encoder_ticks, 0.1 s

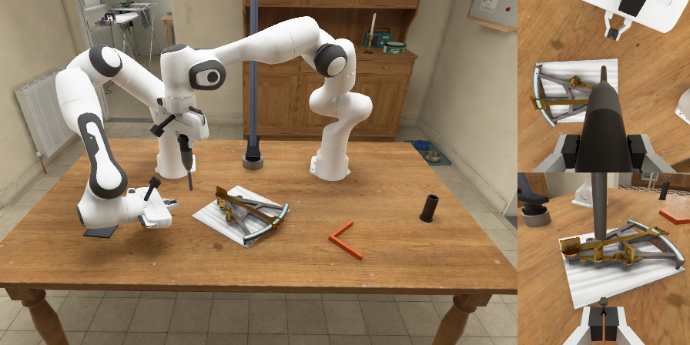R joints -51 44 43 123 29 80 36, 474 -263 122, -49 85 -20, 86 50 0, 2. L joints 25 29 41 84 -19 74 27, 436 -206 344, 1 0 -100, -65 -76 -1, 37. Camera 1387 28 822, -85 0 -53, -1 100 1
1463,2548,2536,3443,2383,2956,2454,2,2331,2373,2509,3009,1827,2887,2350,37

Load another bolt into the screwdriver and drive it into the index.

1459,2557,2541,3444,2386,2957,2457,0,2419,2478,2467,2806,1793,2981,2425,27
